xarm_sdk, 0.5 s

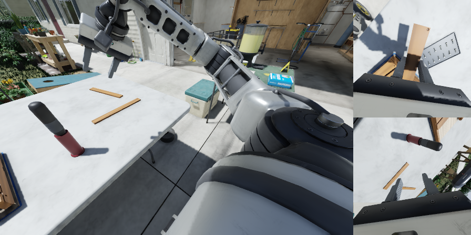R 514 -180 302, 52 33 -79, 24 83 50, 52. L 493 540 111, 0 0 -100, 71 70 0, 32. Base. Head -48 40. Camera 96 -62 424, 51 -57 -64, -74 -67 0
right.set_servo_cartesian([514.3, -179.9, 302.2, 147.6, 20.5, 151.2])
right.set_gripper_position(403)
left.set_servo_cartesian([492.7, 540.1, 111.5, 180.0, 0.2, 134.4])
left.set_gripper_position(249)
base.move(0.0, 0.0, 0.0)
head.move(-48.0, 40.1)

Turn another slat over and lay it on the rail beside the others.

right.set_servo_cartesian([496.0, -229.1, 301.1, 147.1, 20.4, 145.7])
left.set_servo_cartesian([540.5, 489.6, 111.9, 179.9, 0.2, 129.1])
left.set_gripper_position(0)
base.move(-46.2, -2.9, 5.7)
